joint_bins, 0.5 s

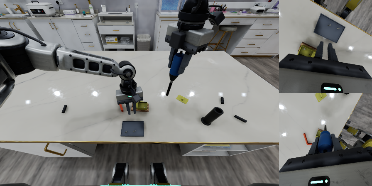R joints 121 36 -101 103 -65 92 -58, 410 -131 1053, 0 -1 -100, -85 -53 0, 37. L joints 96 20 -112 100 -72 70 -96, 360 37 836, -25 -6 -97, -21 98 0, 16. Torso joints 366. Base. Head 0 48. Camera 119 0 1238, 67 0 -74, 0 -100 0

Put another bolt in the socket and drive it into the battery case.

128 128 128 128 128 128 128 64 131 118 127 146 106 132 92 20 128 128 128 128 128 128
